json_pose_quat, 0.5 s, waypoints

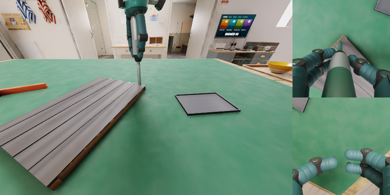R 396 -399 163, 0 0 -100, 65 -76 0, 11, tips 0 -14 129, 12 13 131, -12 13 131. L 514 20 129, -1 -2 -100, -94 -35 2, 19, tips 0 18 145, 12 -17 146, -12 -18 146. Base. Camera 185 -1 175, 84 -1 -54, -1 -100 0
{"right": {"position": [0.396, -0.399, 0.163], "rotation": [0.001, 0.939, 0.345, 0.001], "gripper": 0.011, "thumb": [0.000, -0.014, 0.129], "index": [0.012, 0.013, 0.131], "middle": [-0.012, 0.013, 0.131]}, "left": {"position": [0.514, 0.020, 0.129], "rotation": [0.011, 0.821, -0.571, 0.002], "gripper": 0.019, "thumb": [0.000, 0.018, 0.145], "index": [0.012, -0.017, 0.146], "middle": [-0.012, -0.018, 0.146]}, "base": [0.000, 0.000, 0.000]}

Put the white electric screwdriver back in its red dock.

{"right": {"position": [0.397, -0.399, 0.163]}, "left": {"position": [0.521, 0.027, 0.130], "rotation": [0.048, 0.820, -0.570, -0.006], "gripper": 0.004, "thumb": [0.000, -0.008, 0.133], "index": [0.012, 0.006, 0.135], "middle": [-0.012, 0.007, 0.134]}}
